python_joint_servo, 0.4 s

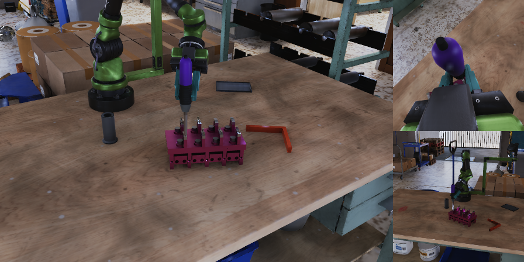R joints -21 17 -4 103 -70 54 78, 504 16 226, 56 -47 -69, -64 -77 0, 31. Camera 1270 -463 631, -72 49 -49, 55 84 2
arm.servo_j([-0.359, 0.296, -0.072, 1.793, -1.219, 0.936, 1.363])
arm.gripper.move(0.031)

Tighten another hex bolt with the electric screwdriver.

arm.servo_j([-0.357, 0.303, -0.071, 1.795, -1.213, 0.933, 1.363])
arm.gripper.move(0.000)
